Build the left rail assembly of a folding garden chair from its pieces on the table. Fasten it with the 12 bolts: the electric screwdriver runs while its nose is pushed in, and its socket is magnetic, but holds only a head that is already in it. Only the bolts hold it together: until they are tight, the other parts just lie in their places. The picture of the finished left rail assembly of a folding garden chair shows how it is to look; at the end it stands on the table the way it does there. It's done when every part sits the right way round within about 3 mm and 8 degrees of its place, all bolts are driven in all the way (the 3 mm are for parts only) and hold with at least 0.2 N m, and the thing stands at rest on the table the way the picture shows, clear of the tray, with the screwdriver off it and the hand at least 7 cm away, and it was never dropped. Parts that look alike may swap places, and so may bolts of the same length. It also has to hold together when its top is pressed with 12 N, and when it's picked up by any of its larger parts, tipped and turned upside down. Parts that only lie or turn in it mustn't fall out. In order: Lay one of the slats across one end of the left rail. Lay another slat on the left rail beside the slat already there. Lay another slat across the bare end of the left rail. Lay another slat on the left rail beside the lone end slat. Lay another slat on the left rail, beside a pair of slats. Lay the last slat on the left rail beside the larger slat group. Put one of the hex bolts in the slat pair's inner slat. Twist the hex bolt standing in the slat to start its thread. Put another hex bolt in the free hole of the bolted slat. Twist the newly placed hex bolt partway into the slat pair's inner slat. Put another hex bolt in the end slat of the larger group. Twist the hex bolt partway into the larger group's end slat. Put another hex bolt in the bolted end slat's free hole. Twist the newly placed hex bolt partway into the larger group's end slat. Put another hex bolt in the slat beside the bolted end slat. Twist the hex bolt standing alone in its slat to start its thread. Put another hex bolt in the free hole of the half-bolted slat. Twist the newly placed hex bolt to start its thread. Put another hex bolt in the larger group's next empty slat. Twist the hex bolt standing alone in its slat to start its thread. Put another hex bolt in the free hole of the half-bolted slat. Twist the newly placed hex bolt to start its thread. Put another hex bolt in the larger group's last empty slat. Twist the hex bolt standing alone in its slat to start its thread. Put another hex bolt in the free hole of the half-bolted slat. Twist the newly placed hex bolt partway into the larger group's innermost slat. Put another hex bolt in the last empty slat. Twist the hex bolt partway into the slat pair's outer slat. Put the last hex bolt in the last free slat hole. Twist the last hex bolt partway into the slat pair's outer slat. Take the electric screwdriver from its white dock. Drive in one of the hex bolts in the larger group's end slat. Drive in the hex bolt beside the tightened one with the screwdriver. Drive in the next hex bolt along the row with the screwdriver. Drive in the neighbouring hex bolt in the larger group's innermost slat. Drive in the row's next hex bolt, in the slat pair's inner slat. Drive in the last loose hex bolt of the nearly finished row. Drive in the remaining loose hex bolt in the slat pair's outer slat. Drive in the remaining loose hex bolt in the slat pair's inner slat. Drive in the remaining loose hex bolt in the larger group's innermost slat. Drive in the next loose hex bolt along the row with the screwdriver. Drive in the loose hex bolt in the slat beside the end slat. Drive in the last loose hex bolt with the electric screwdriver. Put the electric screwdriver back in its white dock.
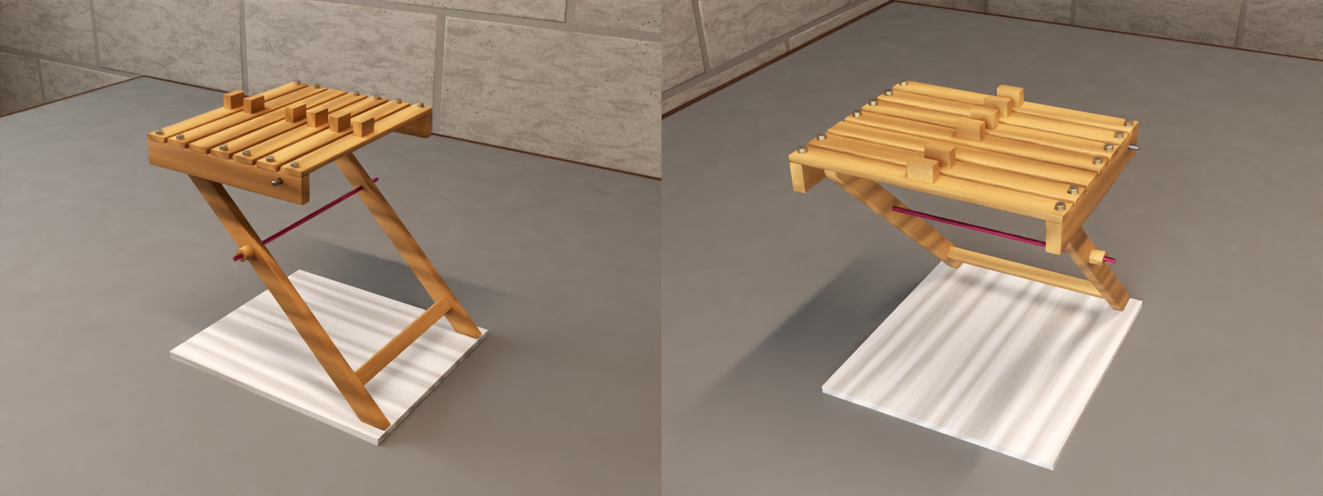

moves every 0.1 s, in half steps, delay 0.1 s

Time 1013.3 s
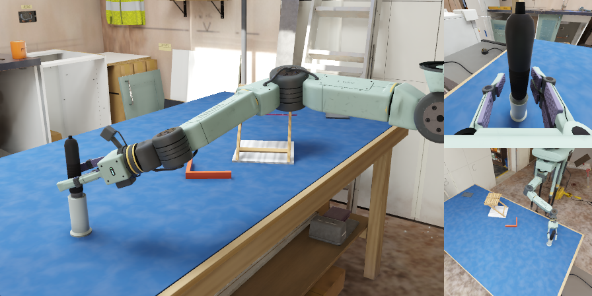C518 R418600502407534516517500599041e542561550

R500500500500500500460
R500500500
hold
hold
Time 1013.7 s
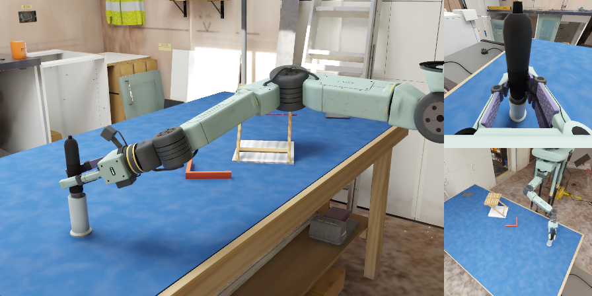C518 R418600502408534516517500598029e542561550

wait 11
R500498496
R500496496
R500484496
R500470498
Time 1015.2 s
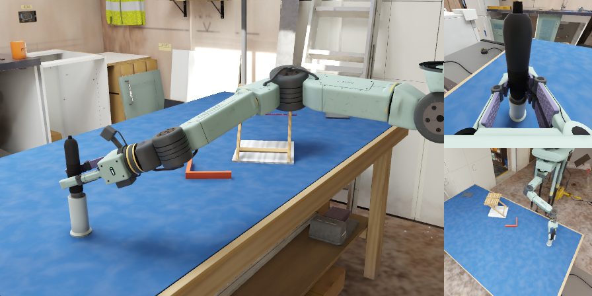C518 R418600502408535516517500598029e542561550

R500446500e504464500
R500424504
R504410504
R510404508500502500500
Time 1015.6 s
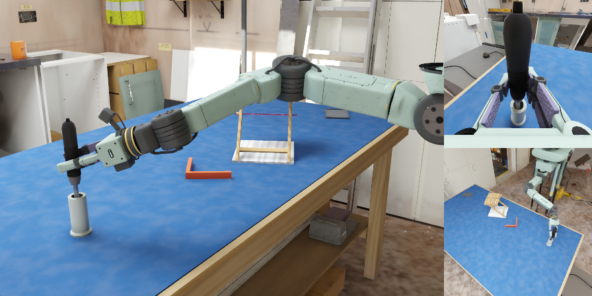C518 R418586502408535516517500599029e543552551

R522416520500506500500e520446514
R538434538500508500500
R554452554500510500500
R566470566500514500500e550468548
